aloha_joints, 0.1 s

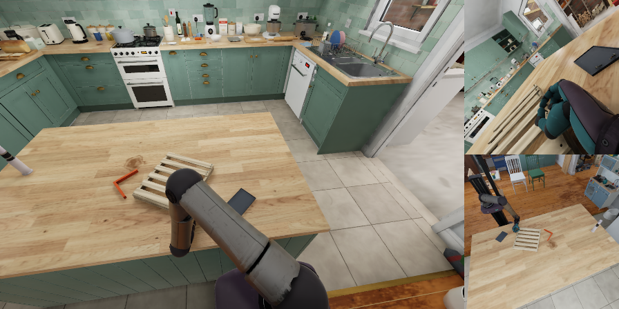R joints -42 78 13 96 62 -94 74, 519 272 56, 94 33 -12, 34 -94 3, 0, tips 18 37 106, 19 53 108, 6 43 69, -10 40 62, -22 39 56. Torso joints 680. Base. Camera 23 145 807, 70 -9 -71, -13 -99 0
[-0.736, 1.368, 0.223, 1.682, 1.081, -1.641, 1.291, 0.00, 0.018, 0.037, 0.106, 0.019, 0.053, 0.108, 0.006, 0.043, 0.069, -0.010, 0.040, 0.062, -0.022, 0.039, 0.056, 0.680, 0.000, 0.000, 0.000]

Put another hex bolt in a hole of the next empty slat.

[-0.736, 1.368, 0.223, 1.674, 1.081, -1.637, 1.285, 0.00, 0.018, 0.039, 0.105, 0.019, 0.051, 0.107, 0.006, 0.043, 0.070, -0.010, 0.040, 0.062, -0.021, 0.039, 0.057, 0.680, 0.000, 0.000, 0.000]
